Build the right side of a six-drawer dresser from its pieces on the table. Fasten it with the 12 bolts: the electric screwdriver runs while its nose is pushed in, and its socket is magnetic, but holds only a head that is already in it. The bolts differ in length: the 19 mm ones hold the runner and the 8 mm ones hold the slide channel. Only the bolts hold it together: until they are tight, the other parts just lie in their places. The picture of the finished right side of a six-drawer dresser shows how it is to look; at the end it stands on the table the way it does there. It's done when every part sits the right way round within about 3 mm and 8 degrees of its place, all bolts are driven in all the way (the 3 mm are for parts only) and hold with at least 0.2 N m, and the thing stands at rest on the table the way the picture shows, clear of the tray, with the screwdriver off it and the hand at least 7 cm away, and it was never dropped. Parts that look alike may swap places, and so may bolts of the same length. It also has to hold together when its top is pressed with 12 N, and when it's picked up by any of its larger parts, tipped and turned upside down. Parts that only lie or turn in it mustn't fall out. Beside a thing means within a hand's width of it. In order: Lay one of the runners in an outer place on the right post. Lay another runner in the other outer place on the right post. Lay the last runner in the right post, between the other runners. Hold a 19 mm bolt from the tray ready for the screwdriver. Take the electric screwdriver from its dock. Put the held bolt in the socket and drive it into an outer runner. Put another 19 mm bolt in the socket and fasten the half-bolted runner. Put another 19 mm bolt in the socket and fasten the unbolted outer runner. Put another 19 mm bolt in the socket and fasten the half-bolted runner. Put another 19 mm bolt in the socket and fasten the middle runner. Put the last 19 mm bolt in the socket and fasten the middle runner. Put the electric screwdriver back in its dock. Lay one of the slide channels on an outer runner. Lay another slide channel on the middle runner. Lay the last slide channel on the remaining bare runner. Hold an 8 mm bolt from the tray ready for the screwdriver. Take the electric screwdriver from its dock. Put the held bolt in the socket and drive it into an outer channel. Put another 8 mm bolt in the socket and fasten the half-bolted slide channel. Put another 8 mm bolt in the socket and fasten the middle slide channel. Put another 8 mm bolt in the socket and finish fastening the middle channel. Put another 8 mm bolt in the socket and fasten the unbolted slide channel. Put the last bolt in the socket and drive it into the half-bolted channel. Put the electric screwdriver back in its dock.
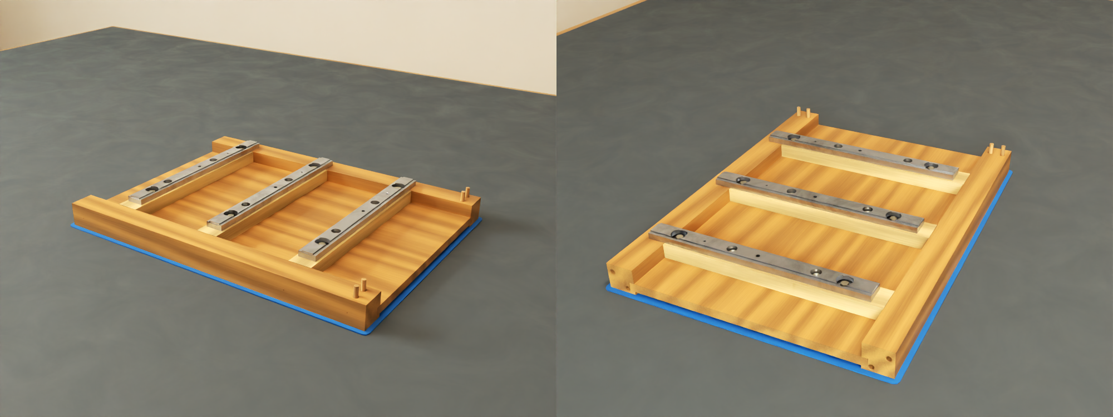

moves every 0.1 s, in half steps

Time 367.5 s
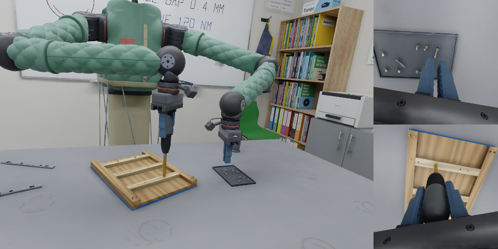C513 R491550418500600500457500410031e366494439 L547581450503600501483499599008e604488556

hold
hold
hold
hold
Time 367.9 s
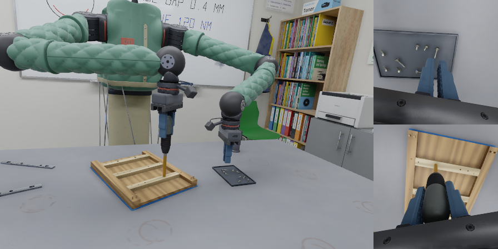C513 R491550418500600501457501410031e366494439 L547580450503600501483499599008e604488556

hold
hold
R497508504
hold
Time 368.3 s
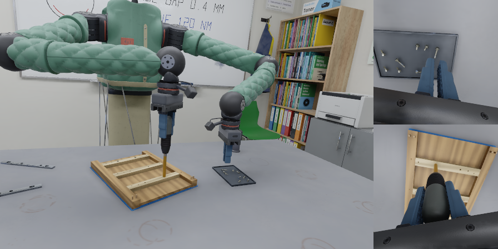C513 R491550418500600500457500410031e366494439 L547580450503600501483499599008e604488556

hold
hold
hold
hold
